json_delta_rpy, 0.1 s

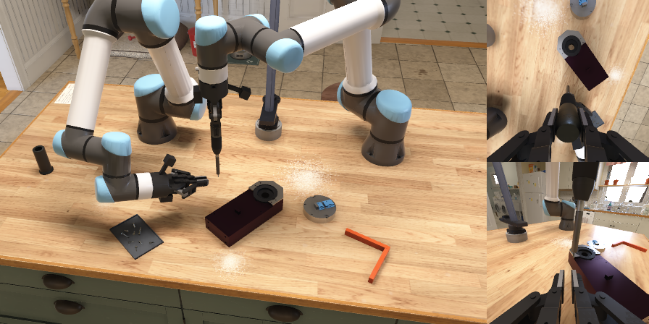R 425 -160 110, -50 84 -22, 84 53 9, 10. L 402 -105 304, 0 0 -100, 97 24 0, 30. Camera 1408 142 1025, -76 -13 -64, -16 99 -1

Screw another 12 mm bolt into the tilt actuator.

{"right": {"position": {"x": 8.6, "y": -13.2, "z": -4.4}, "rotation": {"roll": -0.4, "pitch": -8.5, "yaw": 3.1}}, "left": {"position": {"x": 0.7, "y": 17.1, "z": -3.9}, "rotation": {"roll": 0.0, "pitch": 0.0, "yaw": 5.0}, "grip": 0.00}}
